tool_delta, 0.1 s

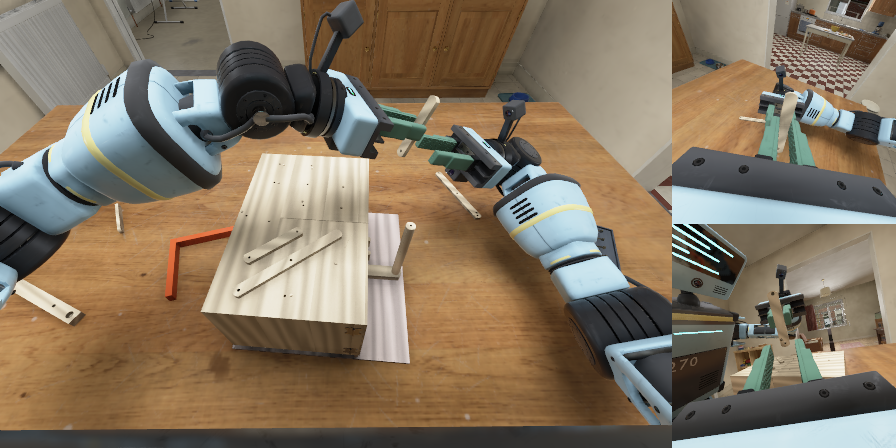R 146 266 357, -88 -36 -30, -32 -2 95, 31. L 102 216 341, 88 38 29, 31 2 -95, 14. Base. Camera 496, 0 78 62, 100 0 0

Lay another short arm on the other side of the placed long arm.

R505490477500494500500 L491507492501491498486
